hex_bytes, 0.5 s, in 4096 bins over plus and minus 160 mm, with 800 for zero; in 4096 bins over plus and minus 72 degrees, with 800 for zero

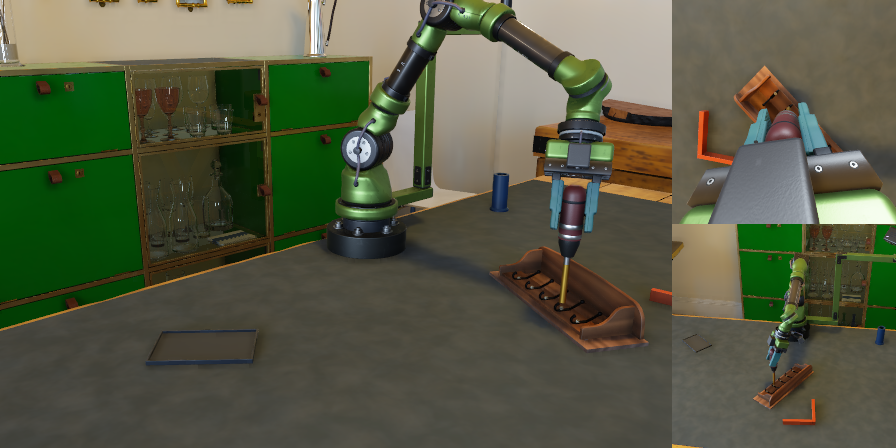R 357 280 935, -13 93 -34, -94 0 35, 37. Camera 443, 0 29 96, 100 0 0

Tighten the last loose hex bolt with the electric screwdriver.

7EE7FC83F800800800FFC
